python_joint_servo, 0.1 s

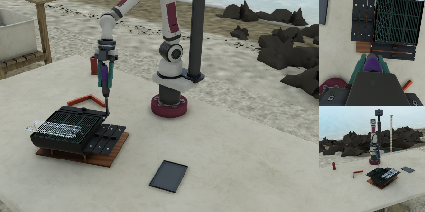R joints 20 1 122 1 54 -70, 328 -71 226, 24 12 -96, 43 -90 0, 29. Camera 1178 902 839, -68 -55 -49, -64 77 1
arm.servo_j([0.356, 0.021, 2.136, 0.025, 0.946, -1.221])
arm.gripper.move(0.029)

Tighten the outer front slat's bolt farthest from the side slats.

arm.servo_j([0.368, 0.013, 2.095, -0.004, 1.003, -1.232])
arm.gripper.move(0.000)
